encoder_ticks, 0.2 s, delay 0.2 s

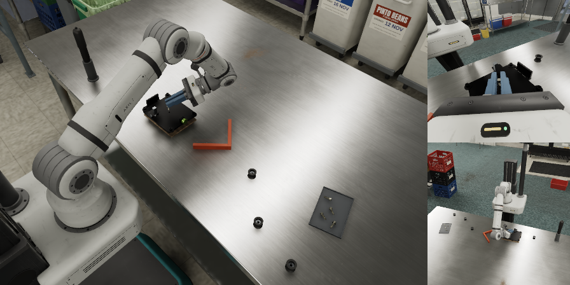R joints -7 62 79 34 102 23, 506 175 78, -82 46 -35, 49 87 -1, 8. Torso joints 460. Base. Camera -43 -594 923, 47 46 -75, 70 -72 -1
1972,2758,2947,2433,3204,2304,8,460,0,0,2048

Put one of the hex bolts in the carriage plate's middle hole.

1972,2763,2943,2431,3201,2304,0,460,0,0,2048
